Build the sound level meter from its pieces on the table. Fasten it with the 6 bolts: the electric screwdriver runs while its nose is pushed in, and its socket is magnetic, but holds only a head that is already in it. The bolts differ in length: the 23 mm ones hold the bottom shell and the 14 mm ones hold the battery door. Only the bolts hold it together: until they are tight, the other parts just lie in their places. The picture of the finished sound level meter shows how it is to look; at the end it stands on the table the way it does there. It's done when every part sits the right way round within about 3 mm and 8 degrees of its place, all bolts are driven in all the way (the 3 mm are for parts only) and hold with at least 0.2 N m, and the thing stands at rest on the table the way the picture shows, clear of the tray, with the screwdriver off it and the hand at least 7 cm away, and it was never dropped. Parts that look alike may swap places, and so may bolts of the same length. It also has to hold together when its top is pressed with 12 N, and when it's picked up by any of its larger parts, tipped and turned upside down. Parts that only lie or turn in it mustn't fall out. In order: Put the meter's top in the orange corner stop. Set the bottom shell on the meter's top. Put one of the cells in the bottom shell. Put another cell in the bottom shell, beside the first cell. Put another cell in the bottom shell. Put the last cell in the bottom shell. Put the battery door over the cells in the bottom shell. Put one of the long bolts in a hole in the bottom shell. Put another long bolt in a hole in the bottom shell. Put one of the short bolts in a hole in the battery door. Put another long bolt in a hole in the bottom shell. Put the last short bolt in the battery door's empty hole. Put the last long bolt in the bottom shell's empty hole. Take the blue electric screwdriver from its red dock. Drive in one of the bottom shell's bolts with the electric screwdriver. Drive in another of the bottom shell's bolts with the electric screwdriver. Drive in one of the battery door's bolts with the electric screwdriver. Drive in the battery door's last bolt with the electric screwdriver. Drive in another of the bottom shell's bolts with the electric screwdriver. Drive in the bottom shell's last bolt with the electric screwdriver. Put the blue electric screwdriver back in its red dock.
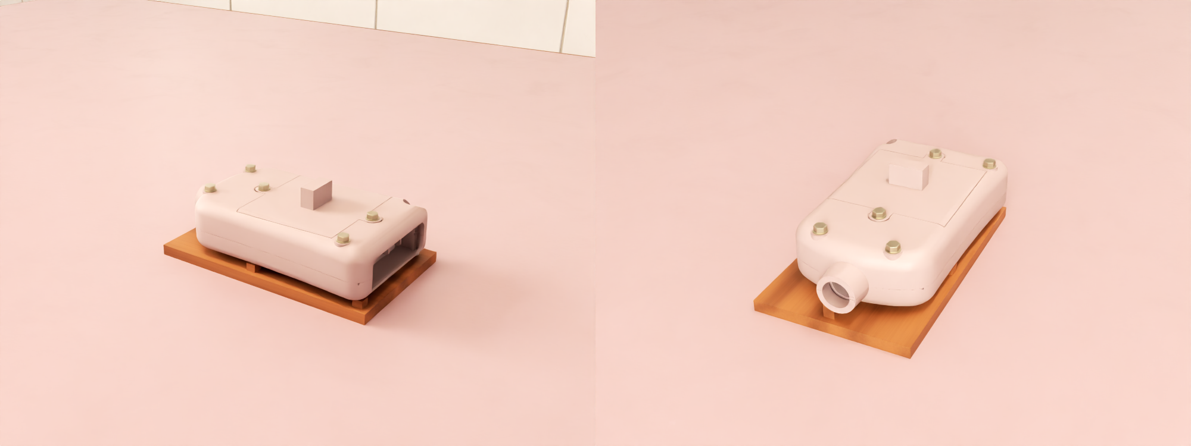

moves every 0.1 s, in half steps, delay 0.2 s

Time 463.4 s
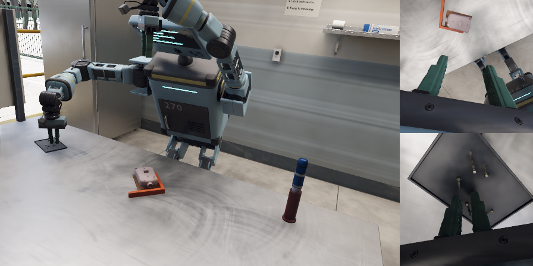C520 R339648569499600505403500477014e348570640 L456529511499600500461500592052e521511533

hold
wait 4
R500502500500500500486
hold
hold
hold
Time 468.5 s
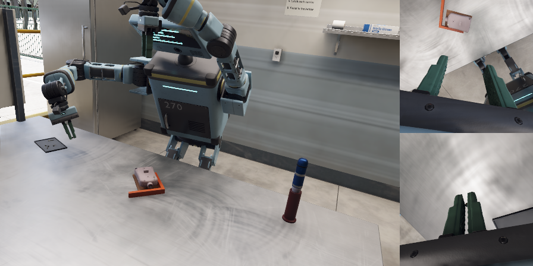C520 R376628544539592495421530446006e347567623 L456529511499600499461500592052e521510533

R587482437479482473500
R587488439479482473500
R585490437479482473500
R587490437477482473500
R587492437477484473500e517522442
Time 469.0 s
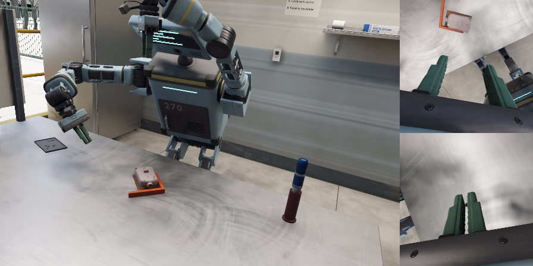C520 R400624527562577489442536427006e349570608 L456529511499600500461500592052e520511533

R587494437475486474500
R585494437475488474500
R585496439475488474500
R585498439473488474500
R585498437473490476500
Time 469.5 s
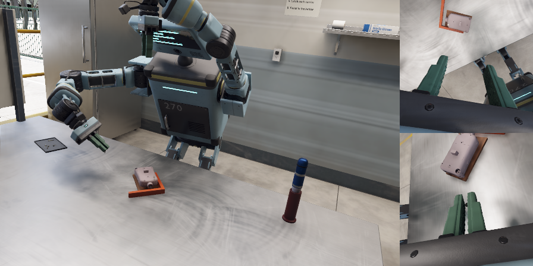C520 R424622510581556484462530413006e355579591 L456529511499600500461500592052e520511533

R583498436473490476500e550550441
R583500436471492475500
R585502439471494475500
R580508444473496476500
R573510446474496478500
